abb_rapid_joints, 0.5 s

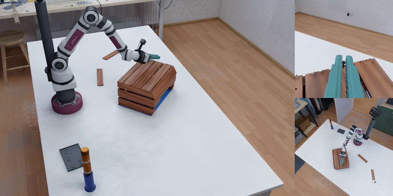R joints 12 31 119 117 52 13, 543 12 209, 85 35 -39, 37 -93 -3, 6. Camera -82 -1475 1144, 28 74 -61, 94 -35 2
MoveAbsJ [12.3,30.8,119.2,116.9,51.7,12.6], vmax, fine, tool0;
g_MoveTo 6.0;

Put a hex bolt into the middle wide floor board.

MoveAbsJ [10.4,37.8,118.7,122.0,63.0,0.2], vmax, fine, tool0;
g_MoveTo 0.0;
